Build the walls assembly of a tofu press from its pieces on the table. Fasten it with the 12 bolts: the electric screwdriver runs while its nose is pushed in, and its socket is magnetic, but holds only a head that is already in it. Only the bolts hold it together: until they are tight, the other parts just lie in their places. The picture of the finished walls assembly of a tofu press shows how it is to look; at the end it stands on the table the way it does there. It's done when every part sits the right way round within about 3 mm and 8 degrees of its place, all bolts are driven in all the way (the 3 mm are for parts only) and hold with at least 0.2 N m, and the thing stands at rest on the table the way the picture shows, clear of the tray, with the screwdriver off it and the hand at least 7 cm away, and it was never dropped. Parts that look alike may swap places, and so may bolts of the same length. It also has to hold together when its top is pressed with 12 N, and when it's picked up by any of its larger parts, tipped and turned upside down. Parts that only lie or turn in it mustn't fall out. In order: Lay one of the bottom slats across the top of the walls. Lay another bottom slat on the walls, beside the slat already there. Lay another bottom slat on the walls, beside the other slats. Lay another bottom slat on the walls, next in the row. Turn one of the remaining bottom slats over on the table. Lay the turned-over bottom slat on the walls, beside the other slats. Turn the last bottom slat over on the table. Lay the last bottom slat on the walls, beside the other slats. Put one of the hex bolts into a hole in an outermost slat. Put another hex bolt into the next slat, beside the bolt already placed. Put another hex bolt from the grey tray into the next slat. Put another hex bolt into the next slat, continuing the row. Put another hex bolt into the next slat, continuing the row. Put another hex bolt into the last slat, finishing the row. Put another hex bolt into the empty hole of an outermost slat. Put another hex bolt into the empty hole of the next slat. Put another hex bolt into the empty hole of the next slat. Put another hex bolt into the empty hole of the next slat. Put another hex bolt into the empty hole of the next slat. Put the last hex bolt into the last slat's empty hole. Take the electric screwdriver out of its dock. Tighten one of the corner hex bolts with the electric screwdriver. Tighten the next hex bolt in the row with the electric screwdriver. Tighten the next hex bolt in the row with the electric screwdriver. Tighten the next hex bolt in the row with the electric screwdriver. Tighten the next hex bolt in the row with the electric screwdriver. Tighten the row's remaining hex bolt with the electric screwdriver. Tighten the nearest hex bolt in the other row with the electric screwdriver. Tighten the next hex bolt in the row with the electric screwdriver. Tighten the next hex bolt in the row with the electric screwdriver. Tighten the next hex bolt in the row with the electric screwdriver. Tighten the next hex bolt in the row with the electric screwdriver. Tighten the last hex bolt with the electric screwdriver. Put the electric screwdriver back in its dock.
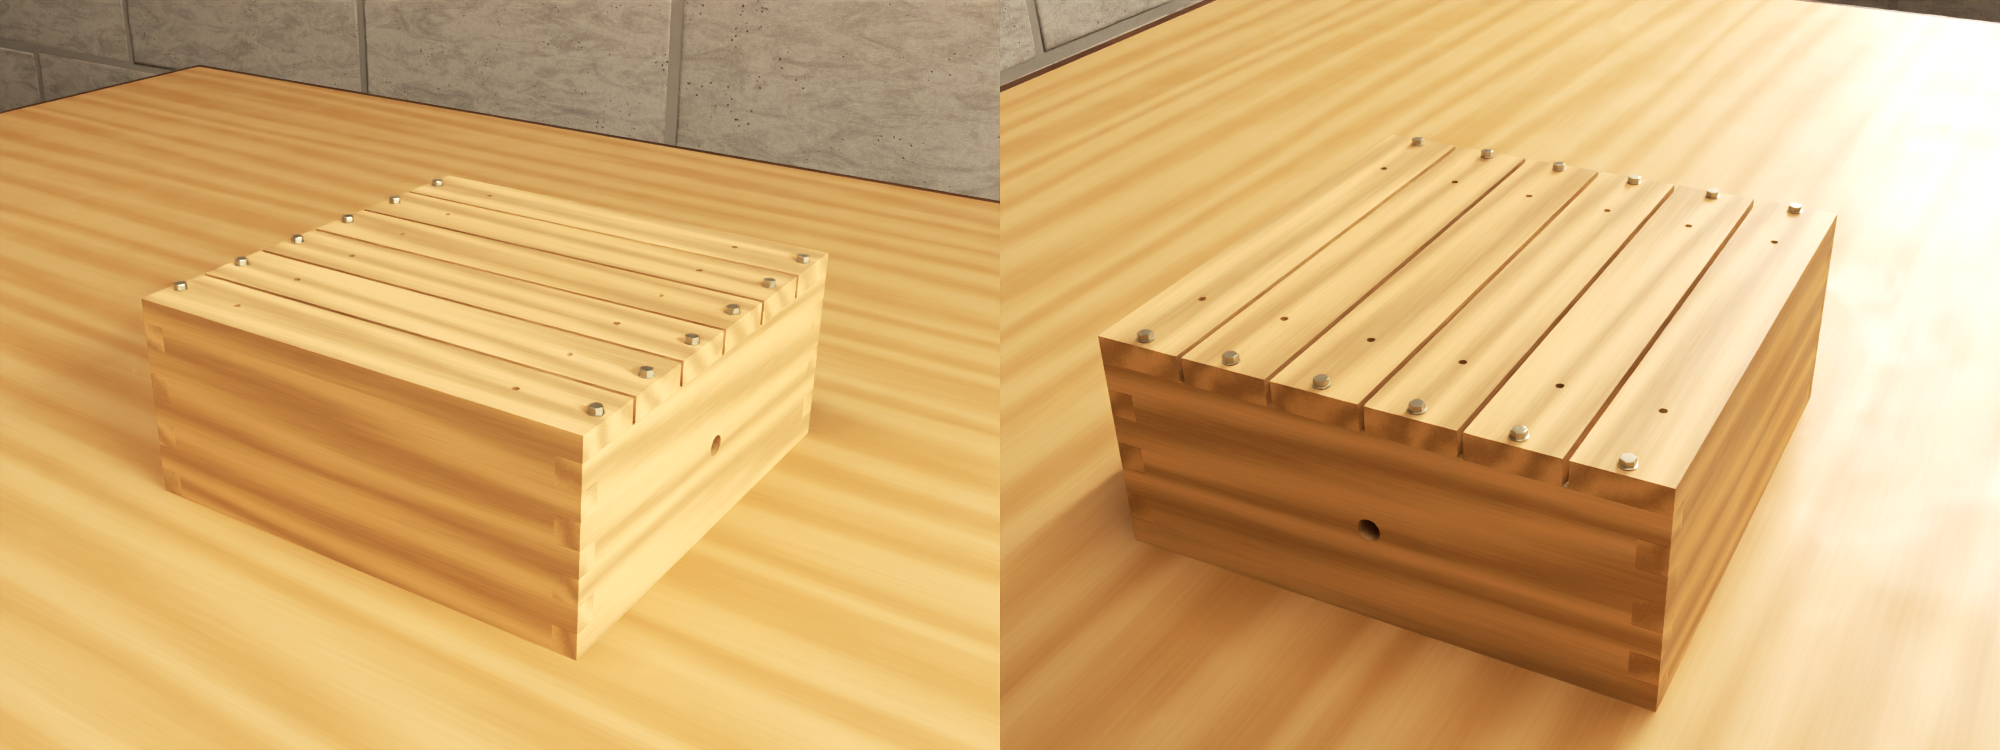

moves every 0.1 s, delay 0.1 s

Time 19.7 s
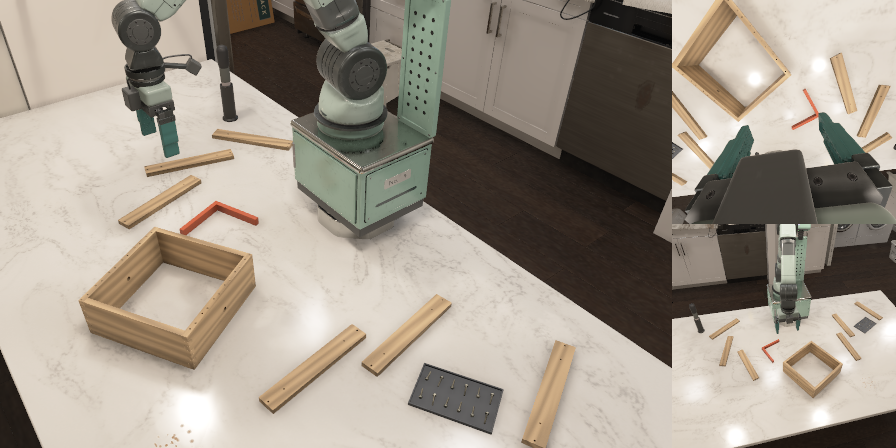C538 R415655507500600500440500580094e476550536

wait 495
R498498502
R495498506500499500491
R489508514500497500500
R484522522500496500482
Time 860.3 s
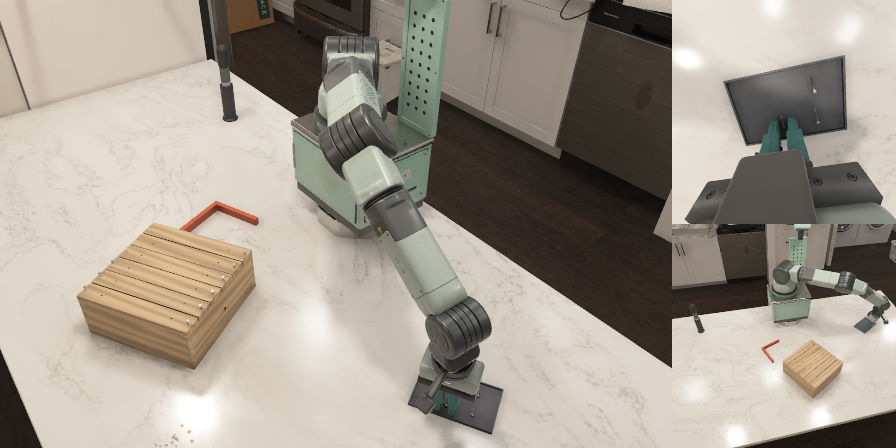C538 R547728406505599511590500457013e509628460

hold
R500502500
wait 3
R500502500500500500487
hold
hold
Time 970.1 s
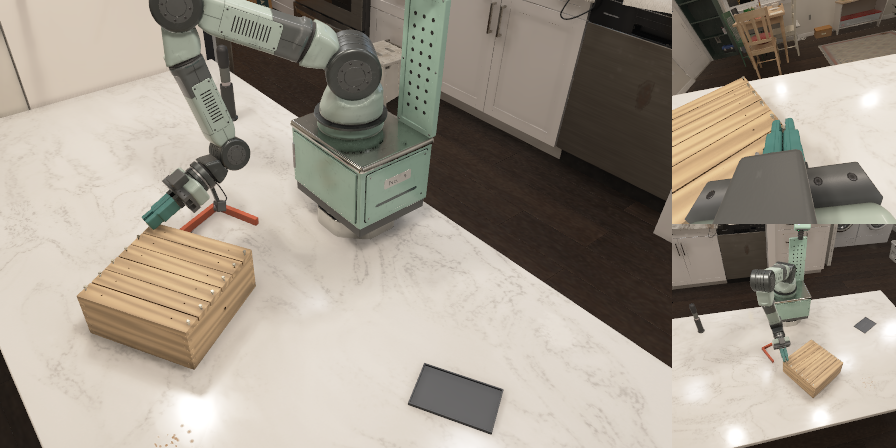C538 R401700502429539441437501577006e426598543

hold
R500500500500500500514
R500500500500500500506
hold
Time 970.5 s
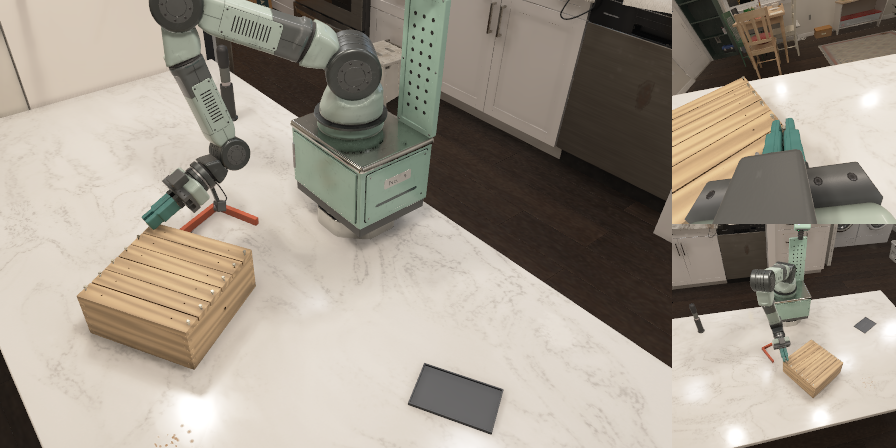C538 R401700502429539441437501577014e426598543

hold
hold
hold
hold
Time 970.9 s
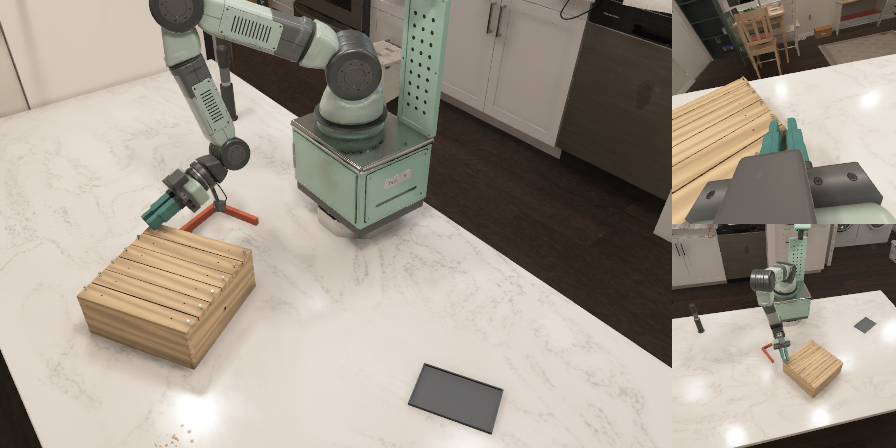C538 R401700502429539441437501577012e426598543

hold
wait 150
R500498501
R498493503500501499500
R494487507501502498503
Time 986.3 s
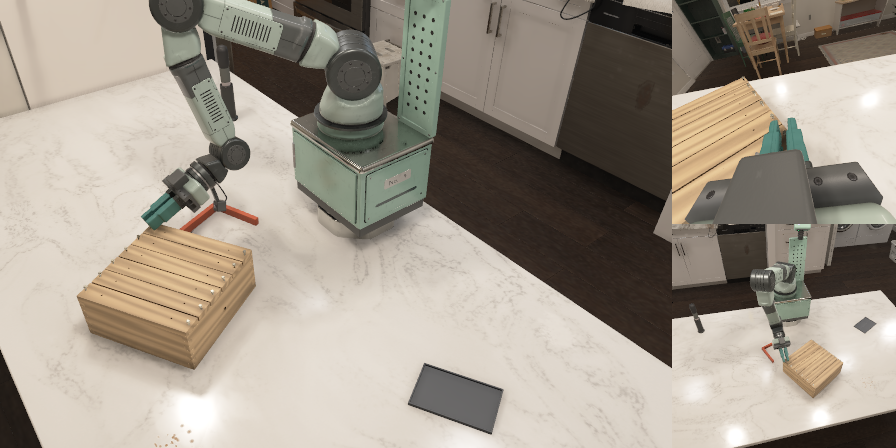C538 R401700502429539441437501577012e426597543

R488485517501506496500
R481485529501510493507
R477486537501512490500
R475487542502514489504
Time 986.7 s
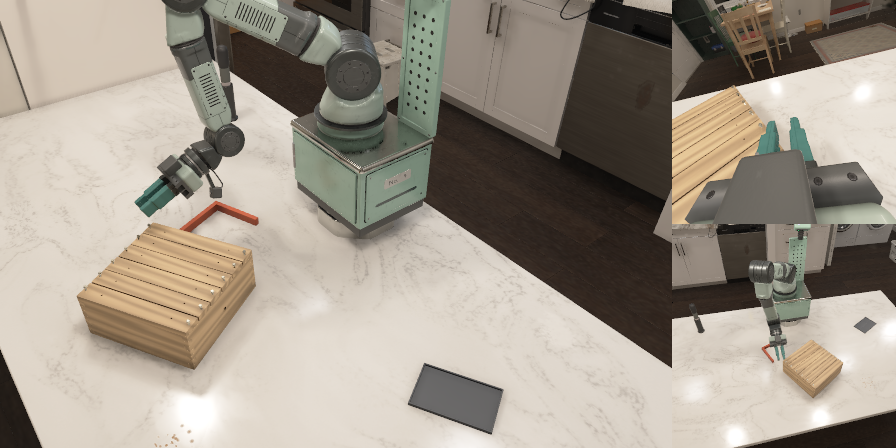C538 R395693511427545450446505584019e433584550

R475489547502515488500
R477490550501515488503
R481489551500515489500
R484487550500516489504
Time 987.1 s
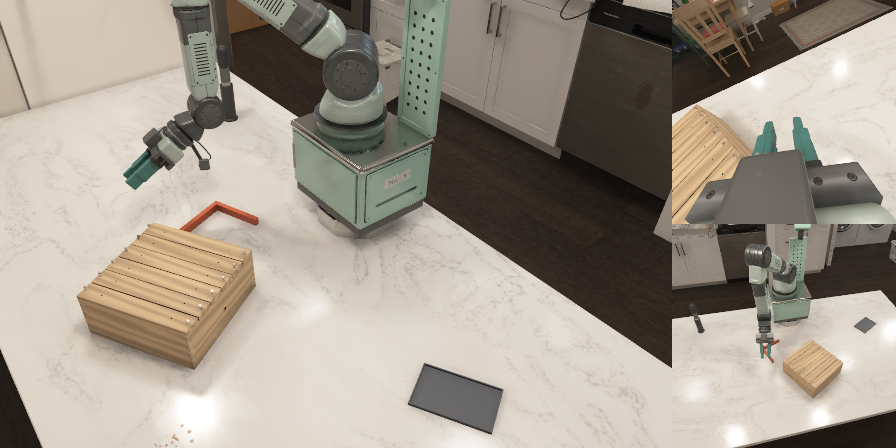C538 R386689531427559466466512593026e442573558

R487488549500516489500
R489489549500515489504
R491489549499515489500
R491488550499515489504
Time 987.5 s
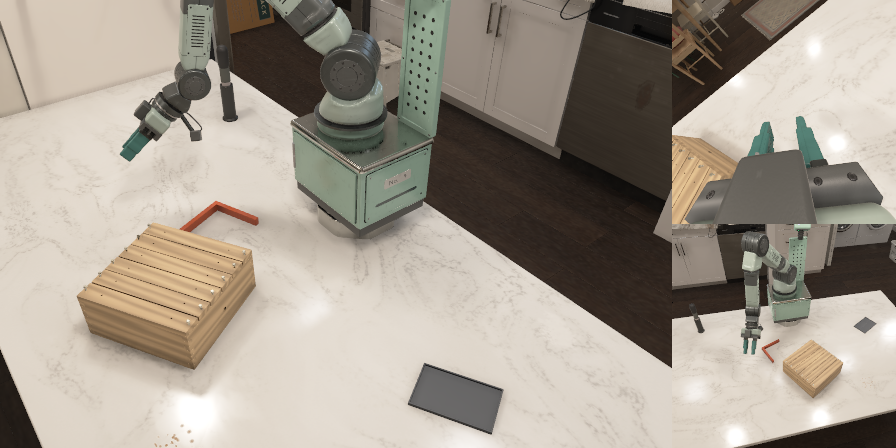C538 R381684553431570482490516598034e450565565

R492489552499515489500
R495490553499515490504
R499490555498516490500
R503492552498516490504
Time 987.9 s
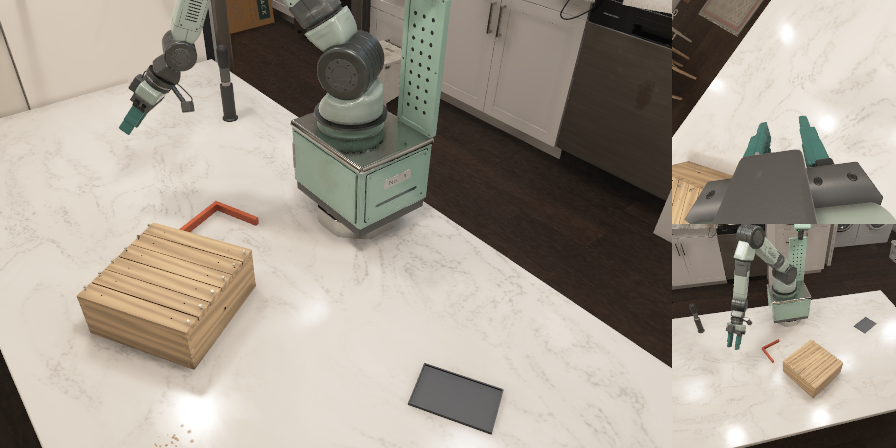C538 R378679572439579493512518598042e456563574

R506491553497516490500
R508490552497516490500
R509491553497516490500
R510492552497516490504
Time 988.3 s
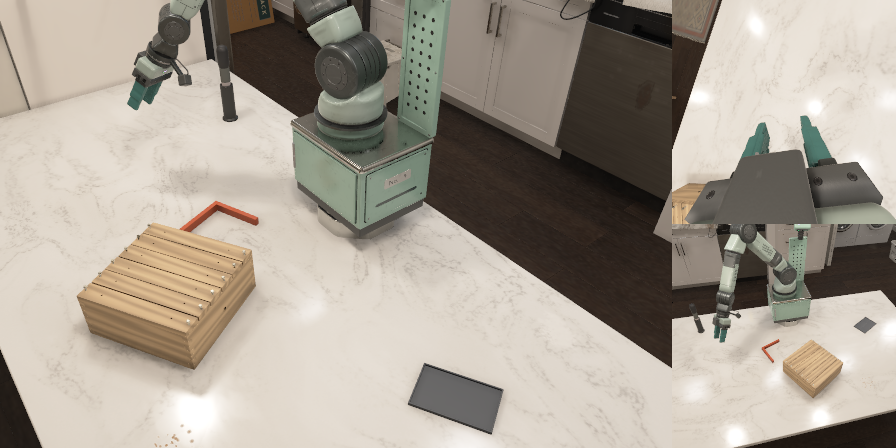C538 R381675597452588504540518590046e465564591

R512494552497515491500
R513493551497515492500
R516492551496516491500
R519492550496516491500
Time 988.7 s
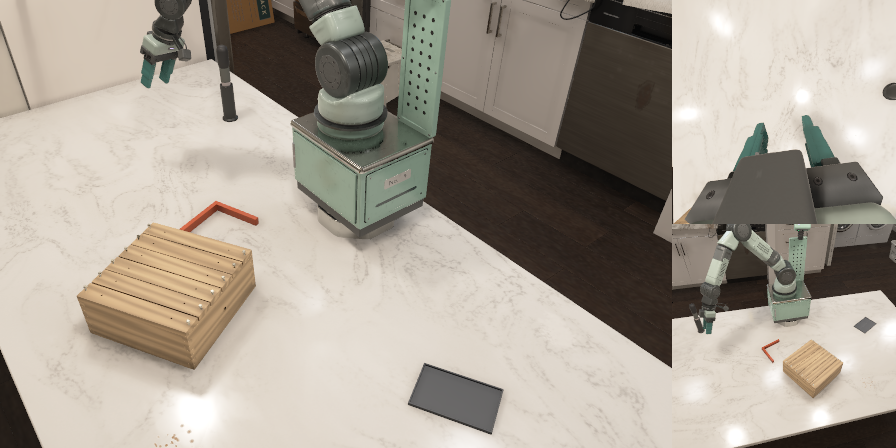C538 R387672619465593508562516577050e470566599

R523492551496516491500
R524492547496515492505e508507516
R527492548496515492500
R530492547496515492500
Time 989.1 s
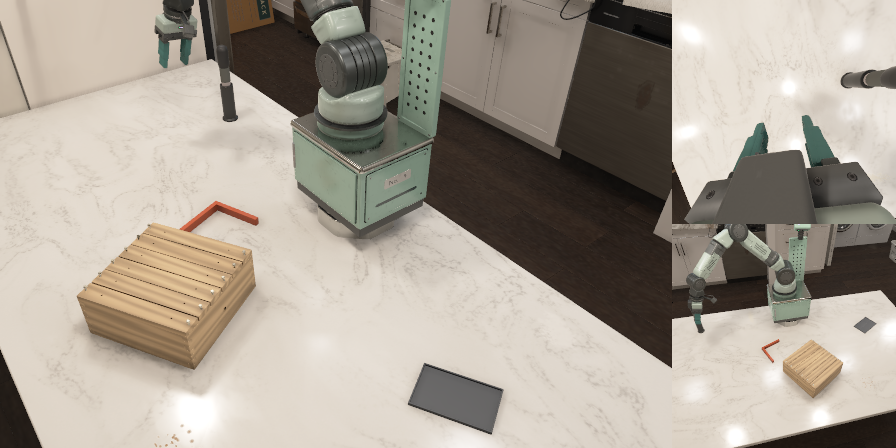C538 R397668640479598508580512559054e473570606

R532492545496516492497
R532494542496515492500
R533494541495515492500e506513517
R534498540495514493500
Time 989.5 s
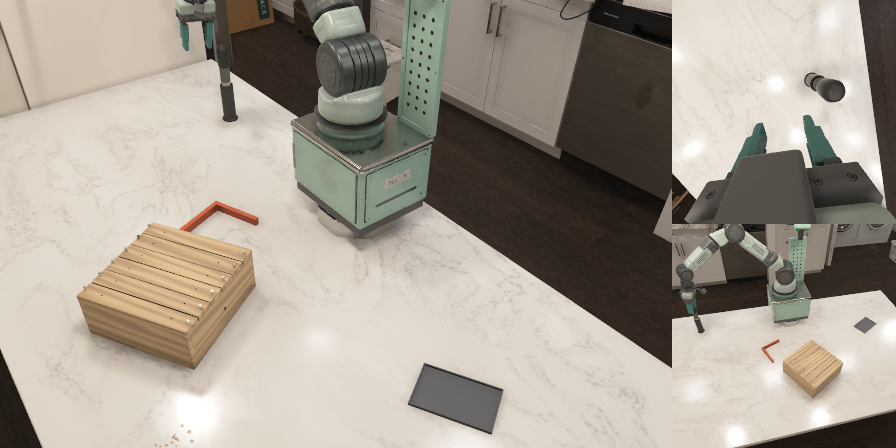C538 R411665659492600504592505539052e476574612

R526509530496511495500
R518521519498508496500
R510530510
R502532503
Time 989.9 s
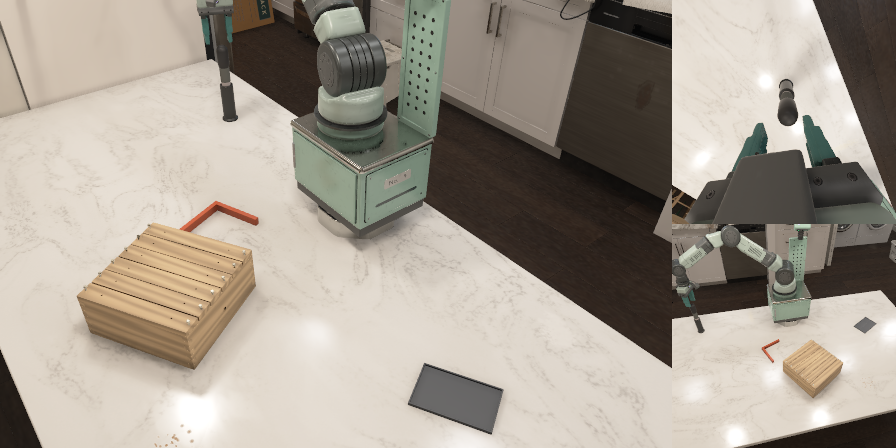C538 R422670670500600500597500525052e476581618

R500533499500500500500
R500531498
R500525498
R500517498e500508505
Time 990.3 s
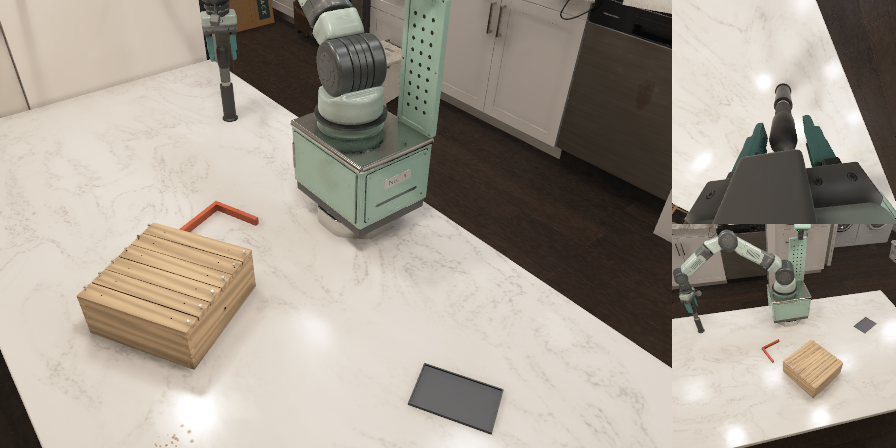C538 R422682670500600500597500524052e474585620

R500508499
hold
hold
hold
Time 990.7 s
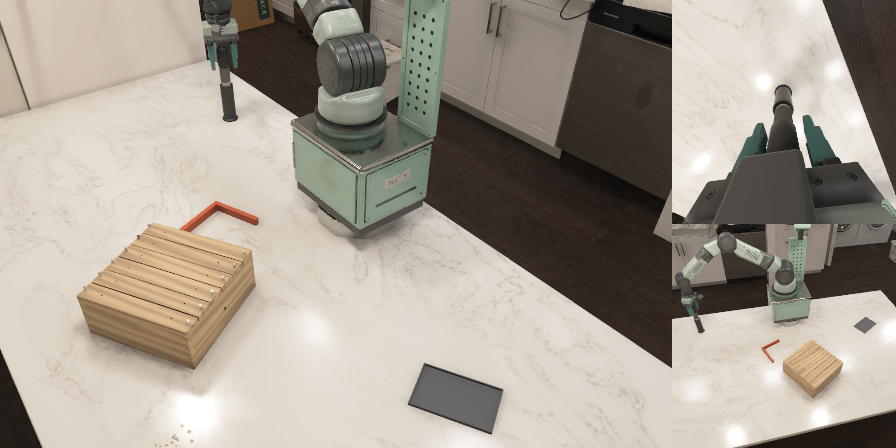C538 R422687669500600500597500525052e474587622

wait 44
R499500501
R499500501500500500460
R499500501500500500460
R500500500500500500460
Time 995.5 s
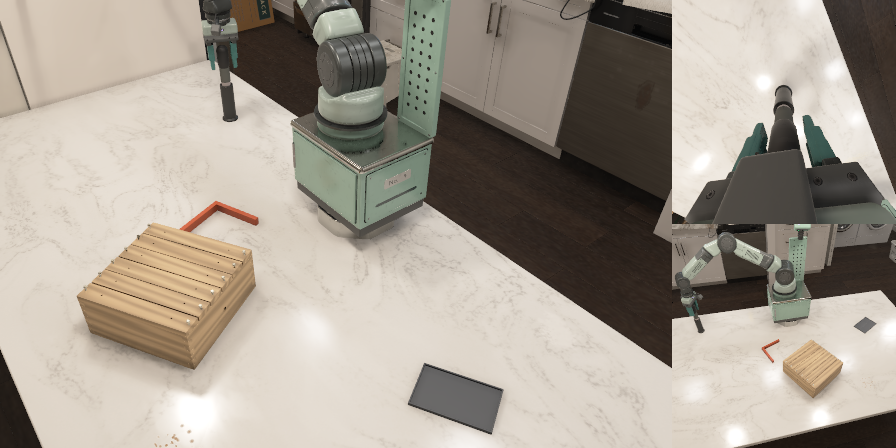C538 R422687670500600500597500525048e473587622

R500500500500500500466
hold
hold
R500501500
hold
hold
R500500500
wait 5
Re480495485
hold
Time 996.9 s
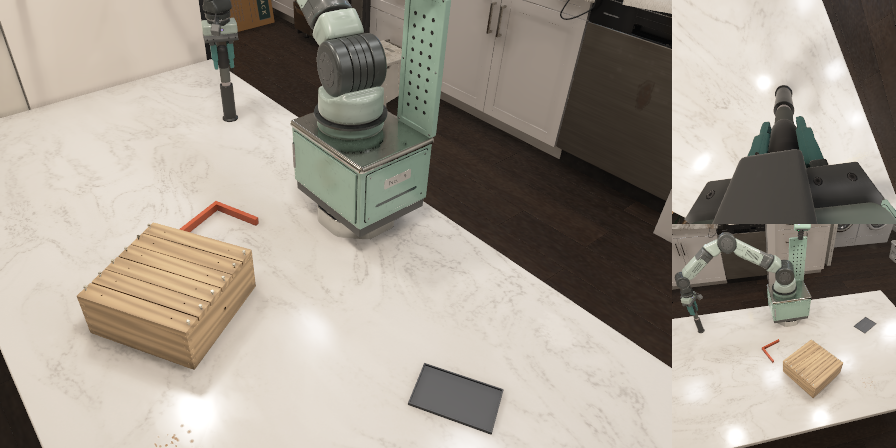C538 R422687670500600500597500525034e473587622

hold
hold
hold
hold
hold
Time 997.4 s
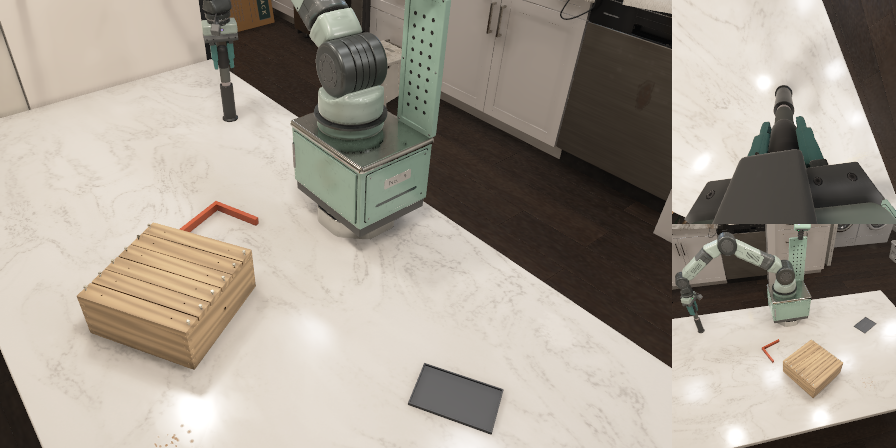C538 R422687670500600500597500524034e468586618

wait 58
R500497500
R500490500
R500479500
R499467501
R500459501
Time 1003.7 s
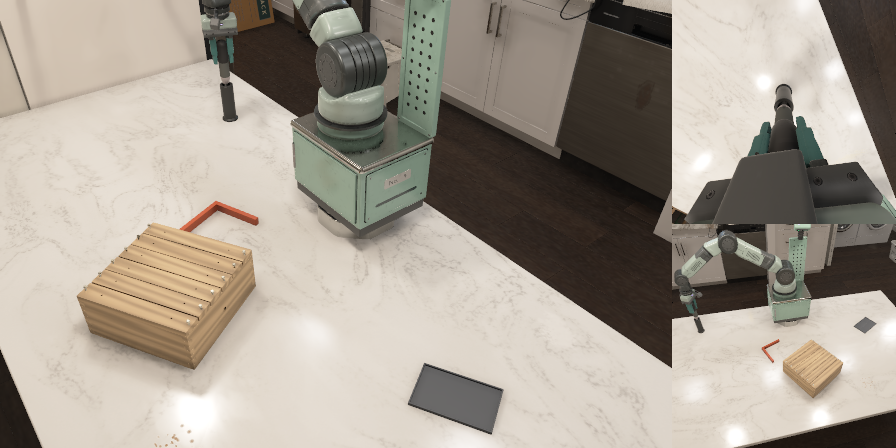C538 R422681670500600500597500524034e469584617

R500452501
R499449498
R497451491500499500500
R492459480500497500500
